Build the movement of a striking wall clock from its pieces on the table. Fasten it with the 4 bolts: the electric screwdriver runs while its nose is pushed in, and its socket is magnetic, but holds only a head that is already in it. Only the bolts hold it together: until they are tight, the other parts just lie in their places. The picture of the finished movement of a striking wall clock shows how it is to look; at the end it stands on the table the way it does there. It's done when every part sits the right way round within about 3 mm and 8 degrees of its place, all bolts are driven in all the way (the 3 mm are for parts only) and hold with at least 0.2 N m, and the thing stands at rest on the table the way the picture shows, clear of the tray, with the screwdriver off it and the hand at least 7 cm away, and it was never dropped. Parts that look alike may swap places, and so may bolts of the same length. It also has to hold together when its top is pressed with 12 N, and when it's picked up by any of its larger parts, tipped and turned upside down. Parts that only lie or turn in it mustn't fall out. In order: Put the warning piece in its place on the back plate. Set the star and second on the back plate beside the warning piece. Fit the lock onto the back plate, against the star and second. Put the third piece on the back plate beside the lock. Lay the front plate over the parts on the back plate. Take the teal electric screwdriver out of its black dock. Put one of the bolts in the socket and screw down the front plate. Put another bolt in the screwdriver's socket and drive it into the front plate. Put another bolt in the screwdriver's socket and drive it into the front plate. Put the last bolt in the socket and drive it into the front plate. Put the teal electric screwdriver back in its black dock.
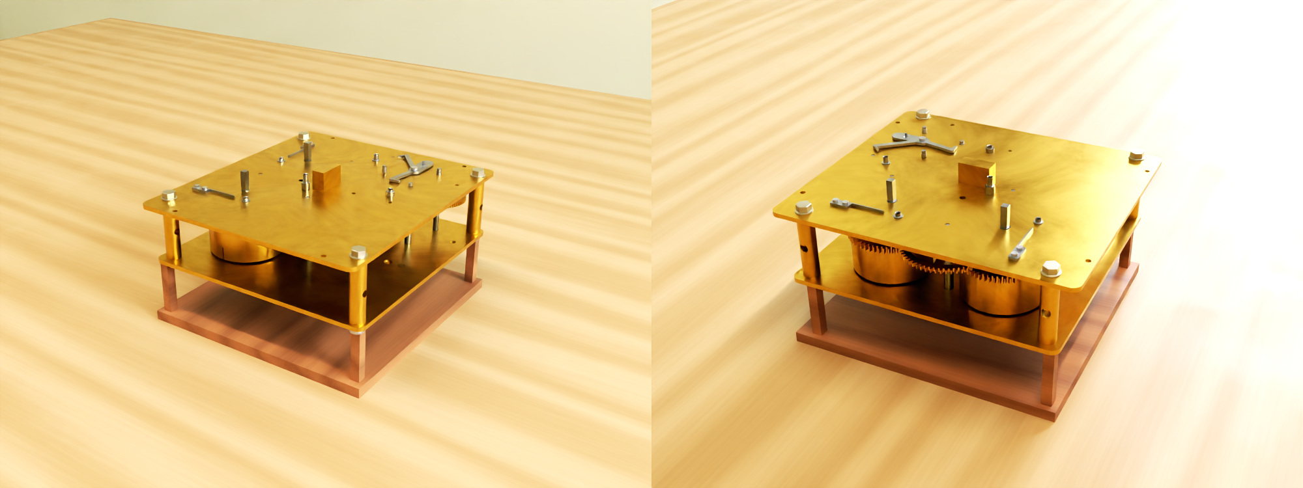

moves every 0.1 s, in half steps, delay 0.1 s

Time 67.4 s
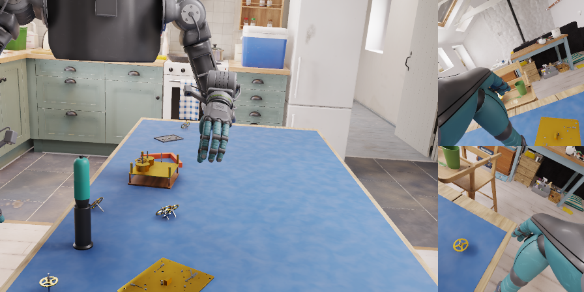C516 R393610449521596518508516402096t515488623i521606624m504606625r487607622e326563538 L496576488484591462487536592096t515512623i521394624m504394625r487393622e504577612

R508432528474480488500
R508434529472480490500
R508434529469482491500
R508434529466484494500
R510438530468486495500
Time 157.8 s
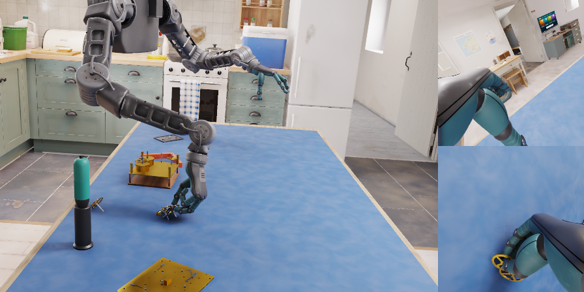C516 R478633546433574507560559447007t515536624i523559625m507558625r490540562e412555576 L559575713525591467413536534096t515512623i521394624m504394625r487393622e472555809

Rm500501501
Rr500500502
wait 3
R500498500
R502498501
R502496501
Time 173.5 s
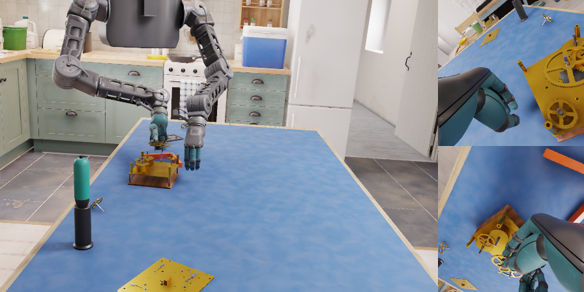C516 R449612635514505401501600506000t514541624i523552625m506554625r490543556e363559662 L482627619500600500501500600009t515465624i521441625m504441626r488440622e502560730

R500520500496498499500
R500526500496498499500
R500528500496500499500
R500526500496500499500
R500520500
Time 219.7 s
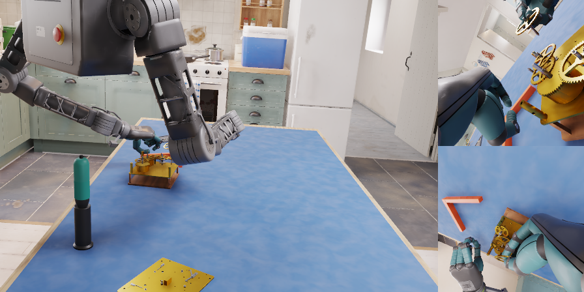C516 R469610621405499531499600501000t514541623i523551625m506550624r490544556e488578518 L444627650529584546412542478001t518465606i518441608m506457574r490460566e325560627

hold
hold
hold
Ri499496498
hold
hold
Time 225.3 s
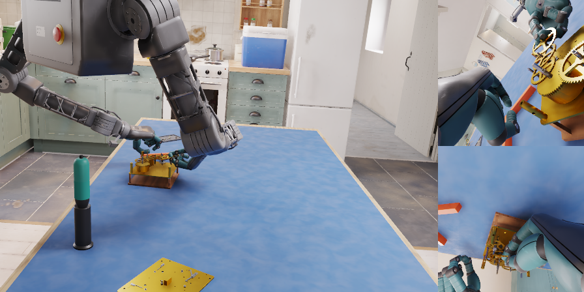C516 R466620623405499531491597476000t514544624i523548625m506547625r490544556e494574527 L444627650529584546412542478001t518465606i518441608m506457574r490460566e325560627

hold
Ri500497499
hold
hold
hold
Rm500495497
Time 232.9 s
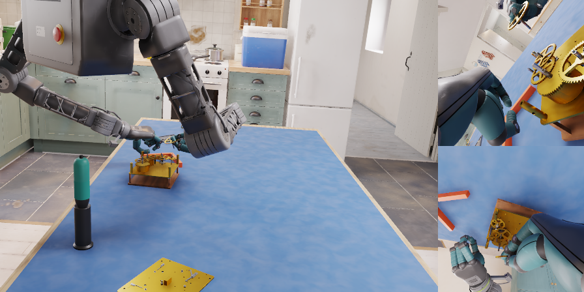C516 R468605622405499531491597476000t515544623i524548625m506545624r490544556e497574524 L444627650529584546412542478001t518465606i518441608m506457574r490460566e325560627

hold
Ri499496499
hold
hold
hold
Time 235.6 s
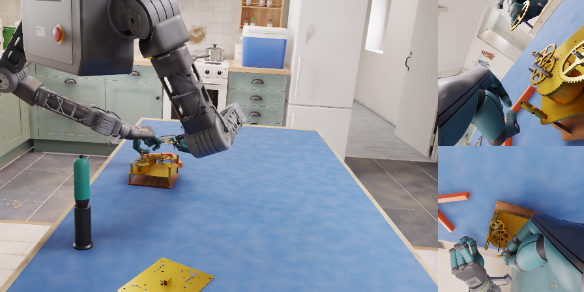C516 R469606622405501531493597476000t515545623i524549625m505545624r490544556e497574524 L444627650529584546412542478001t518465606i518441608m506457574r490460566e325560627

R531532495503500476500
R538536492503500470500
R543536490501502467500
R547536489502502465500
R550532488502500465500
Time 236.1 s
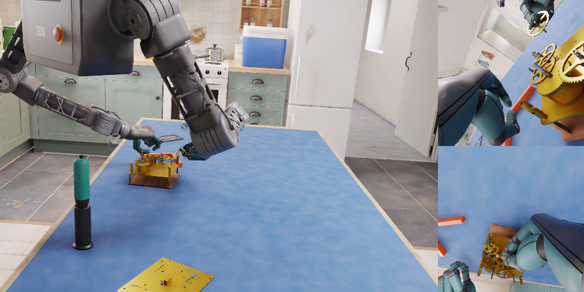C516 R478615620408522532515596477000t514545624i524549625m505545624r490544556e501572521 L444627650529584546412542478001t518465606i518441608m506457574r490460566e325560627

R550528488501500467500
R547524489501500469500
R545520490500500473500
R538514492500500479500
R526510495500500485500
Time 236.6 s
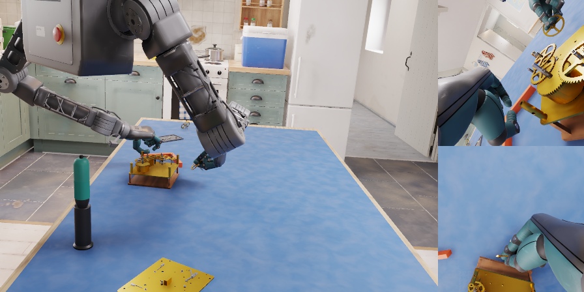C516 R490623617418547532542588479000t514545624i524549625m505545624r490544556e506570517 L444627650529584546412542478001t518465606i518441608m506457574r490460566e325560627

R511506497498500491500
R504502499499500496500
hold
hold
hold
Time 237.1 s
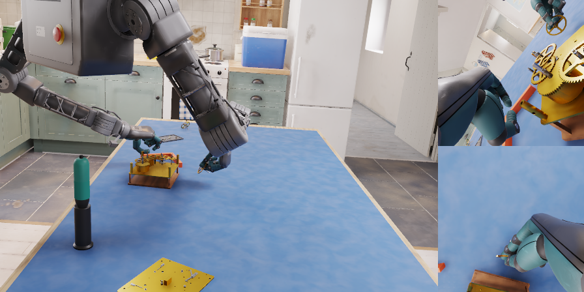C516 R494625617421553532548585478000t514545624i524549625m505545624r490544556e507569516 L444627650529584546412542478001t518465606i518441608m506457574r490460566e325560627

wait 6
Ri498495498
hold
Rt501510496
hold
R500504500
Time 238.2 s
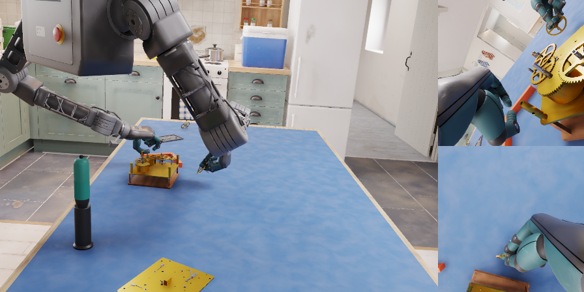C516 R494625617421553532548585478000t514545624i524549625m505545624r490544556e507569516 L444627650529584546412542478001t518465606i518441608m506457574r490460566e325560627

R500510500
R498518499
R498524499
R498526499
R500526500
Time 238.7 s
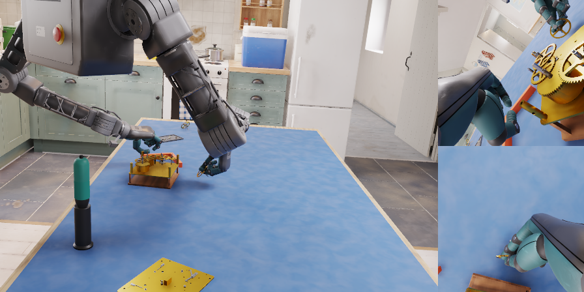C516 R494629617421553532548585478000t514545624i524549625m505545624r490544556e506570517 L444627650529584546412542478001t518465606i518441608m506457574r490460566e325560627

R500522500
R500514500
R500508500
hold
hold
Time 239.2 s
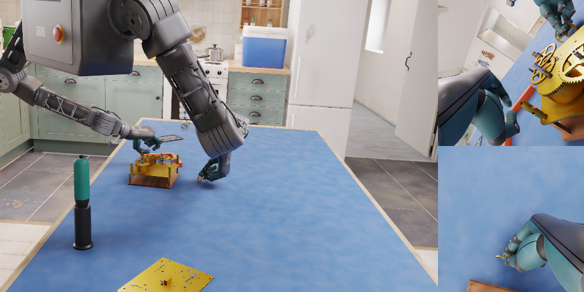C516 R494633617421553532548585478000t514545624i524549625m505545624r490544556e505570517 L444627650529584546412542478001t518465606i518441608m506457574r490460566e325560627

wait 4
Rt500510496
Rt500508497i498496499
Rt500503499i499498499m500498499
Rt500499500i500501500m500501500
Rt500497500i501506501m500503500
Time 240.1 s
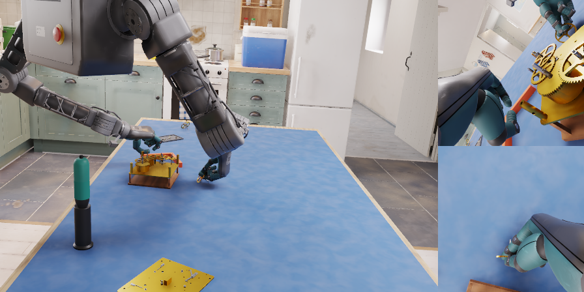C516 R494633617421553532548585478000t514544624i524548625m505545624r490544556e505570517 L444627650529584546412542478001t518465606i518441608m506457574r490460566e325560627

Rt500496500i501508502m500506501
Rt500495500i501512500m500513501r500498504
R500502500t500495500i501512500m500515501r500497506
Rt500496501i501512498m501515502r500498507
Ri500507499m501513503r500499506
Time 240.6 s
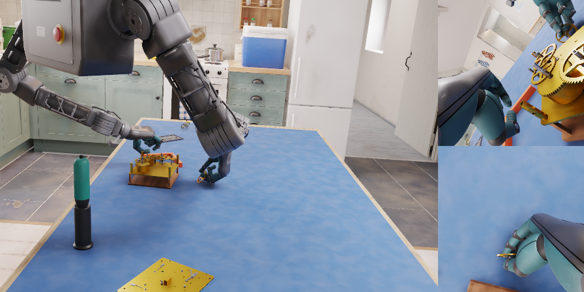C516 R494633617421553532548585479003t514538624i524558625m505553622r490541560e505570517 L444627650529584546412542478001t518465606i518441608m506457574r490460566e325560627

Ri499500500m502514504
Rt501496500i499500501m501518505r500499503
R500504500m502519506
Rm501520507r500500501
Rt500498500m502521507
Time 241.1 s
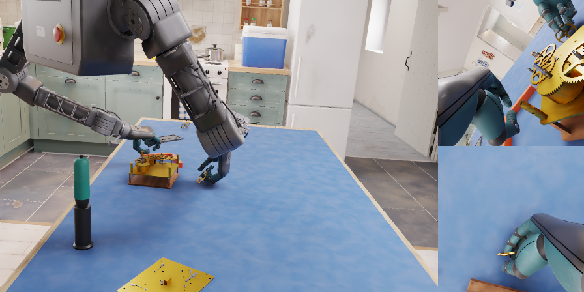C516 R494632617421553532548585479011t515533625i523562625m506556621r490540566e505570517 L444627650529584546412542478001t518465606i518441608m506457574r490460566e325560627

Rm502522508
Ri500499500m502523508
Rm502524508
Rm502525508
Rm502526508
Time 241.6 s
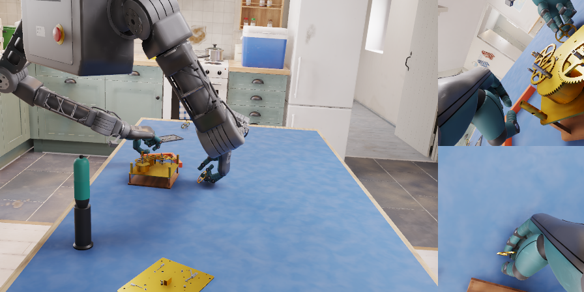C516 R494632617421553532548585479012t515532625i524562625m506557622r490540566e505570517 L444627650529584546412542478001t518465606i518441608m506457574r490460566e325560627

Rm502527508
Rm502528508
Rm502529508
Rm502530508
Rm502531508
Rm502532507
Rm502533507
hold
Rm502534507
Rm502535507
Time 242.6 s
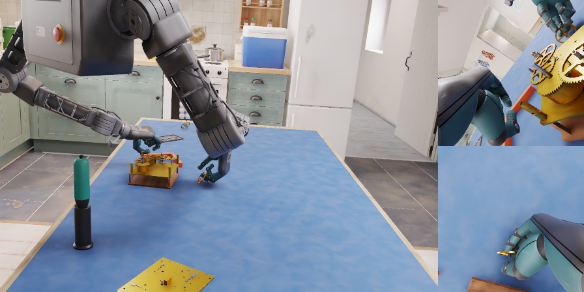C516 R494631617421552532548585479013t515532625i524562625m506558624r490540566e505570518 L444627650529584546412542478001t518465606i518441608m506457574r490460566e325560627

hold
Rm503536506
Ri501500500m503537506
hold
hold
hold
Ri499500500
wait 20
R501512498
R502510499i500499499
R502506499
R503504497
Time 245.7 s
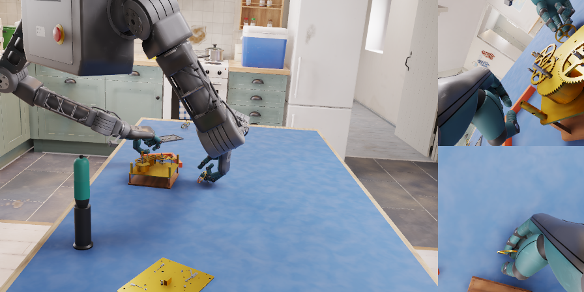C516 R494631617421552532548585479014t515532625i524562625m506560625r490540566e505570518 L444627650529584546412542478001t518465606i518441608m506457574r490460566e325560627

R507506498
R509508498
R513510500e508496500
R517512499i500496500m503531505
R521514500
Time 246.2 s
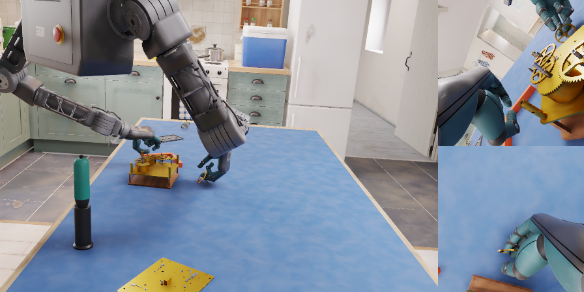C516 R494630617421552532547585479016t515532625i524564625m506563626r490540566e506570518 L444627650529584546412542478001t518465606i518441608m506457574r490460566e325560627

R523514501
R525514501i499497499m503533505
R525512499
R515512498
Ri500502501m501504500
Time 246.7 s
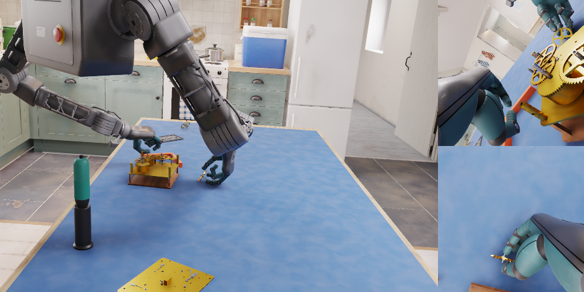C516 R498631617421552532548585478022t515532625i523559625m507578630r490540566e507569518 L444627650529584546412543478001t518465606i518441608m506457574r490460566e325560627

Rm501500499
Rm501497498
Ri500501500m500496498
Rm500495498
Rm500494498
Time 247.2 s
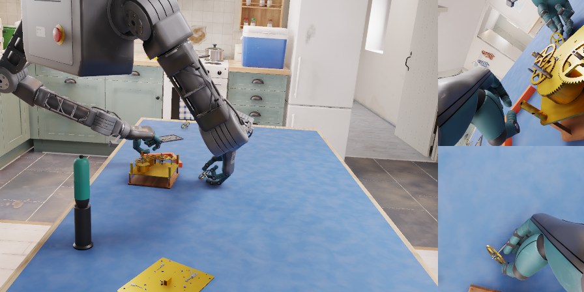C516 R498632617422553532548585478020t515532625i524561626m507572628r490540566e507569518 L444627650529584546412542478001t518465606i518441608m506457574r490460566e325560627

Rm500493498
Rm499493499
Rm499495499
hold
hold
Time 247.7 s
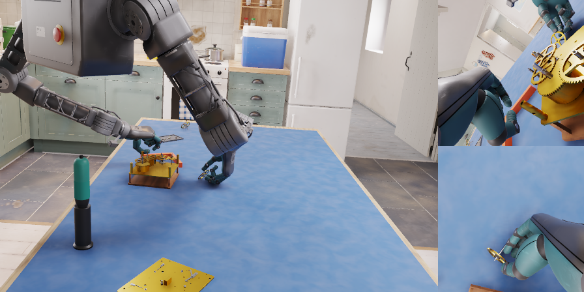C516 R498632617421553532548585478015t515532625i524562626m506563625r490540566e507569518 L444627650529584546412542478001t518465606i518441608m506457574r490460566e325560627

Rm500499500
hold
hold
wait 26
R501498498
R502496499
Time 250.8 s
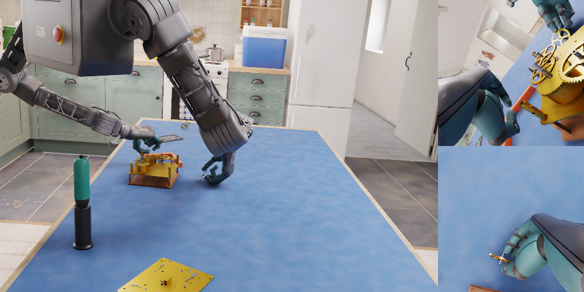C516 R498632617421553532548585478015t515532625i524562626m506562625r490540566e507569518 L444627650529584546412542478001t518465606i518441608m506457574r490460566e325560627

R503494497
R505492497
R506488493
R511482493
R518474489
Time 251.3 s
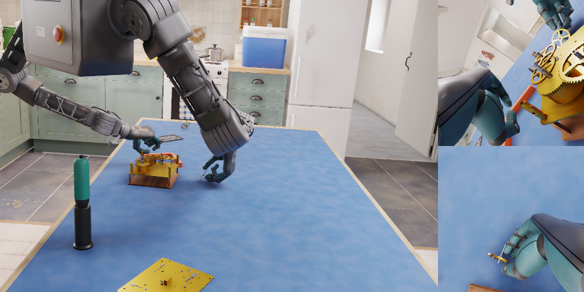C516 R499630616421553532548585478015t515532625i524562626m506562625r490540566e508569517 L444627650529584546412542478001t518465606i518441608m506457574r490460566e325560627

R525466485
R529466481
R526468483
R521474485
R515482490
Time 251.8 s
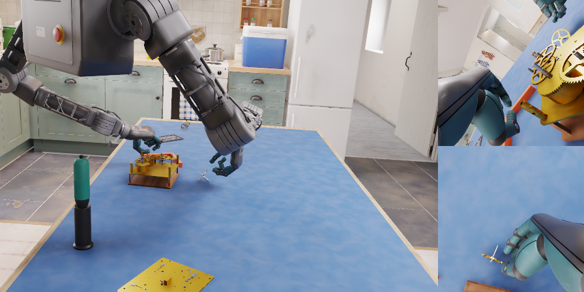C516 R505623613422553532548585478015t515532625i524562626m506562625r490540566e511567513 L444627650529584546412542478001t518465606i518441608m506457574r490460566e325560627

R508490494
hold
hold
hold
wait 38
R497500497501502496500
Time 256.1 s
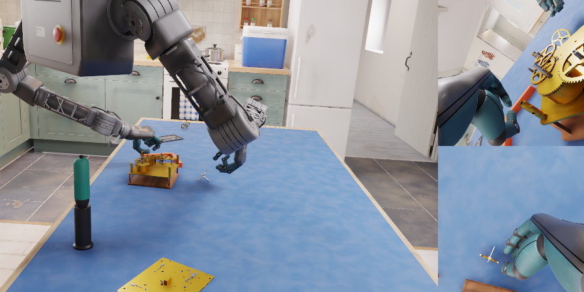C516 R507620611421553532548585478015t515532625i524562626m506562625r490540566e512566512 L444627650529584546412542478001t518465606i518441608m506457574r490460566e325560627

R493500496502502492500t500501500i500499500m500499500
R489502495505504485500
R487502494506508479500t500502500
R482504490507510475500i500499500m500499500
R476504489510510472500t500502499i500498499
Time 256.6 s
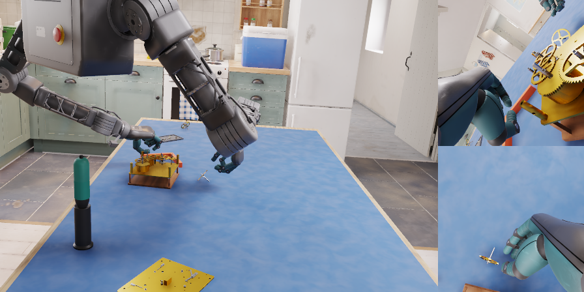C516 R505620610428560536556580479013t515533625i524561626m506561625r490540566e511566507 L444627651529584546412542478001t518465606i518441608m506457574r490460566e325560627

R476504489511510470500t500501500i500499500
R476504489511510470500
R479502492508510473500t500499500
R481502492507508477500
R487502496507506483500
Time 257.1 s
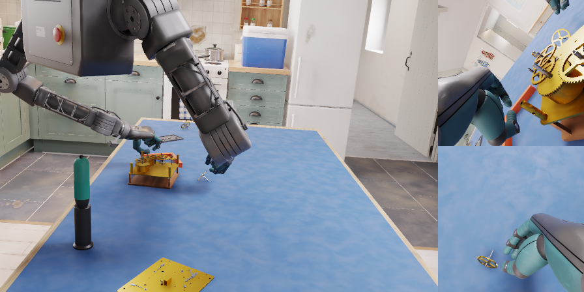C516 R500622608449572548573565480011t515534624i524560626m506560625r490540566e507568499 L444627650529584546412542478001t518465606i518441608m506457574r490460566e325560627

R490502497505504491500
R496500499501502496500
hold
hold
hold
